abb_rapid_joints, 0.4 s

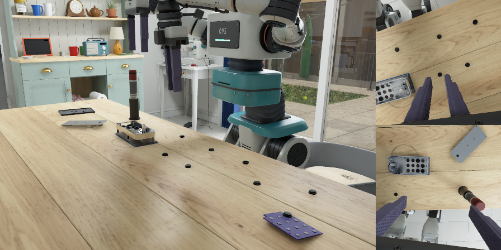R joints 120 31 -91 93 -64 103 -115, 430 -129 1059, 0 0 -100, 0 -100 0, 128. L joints 108 45 -93 99 -73 101 -127, 441 219 964, -7 0 -100, 3 100 0, 26. Torso joints 279. Base. Camera 849 1120 1112, -43 -86 -26, -90 45 0
T_ROB_R: MoveAbsJ [119.9,30.8,-90.7,92.6,-63.5,103.0,-115.1], vmax, fine, tool0;
T_ROB_R: g_MoveTo 128.0;
T_ROB_L: MoveAbsJ [107.9,45.3,-92.5,99.1,-73.0,100.6,-126.9], vmax, fine, tool0;
T_ROB_L: g_MoveTo 25.9;
Set_torso [279.4];
Set_base [0.0,0.0,0.0];

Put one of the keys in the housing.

T_ROB_R: MoveAbsJ [118.1,33.2,-91.9,96.2,-65.2,100.6,-115.0], vmax, fine, tool0;
T_ROB_L: MoveAbsJ [102.8,39.5,-93.2,107.9,-73.7,94.2,-114.6], vmax, fine, tool0;
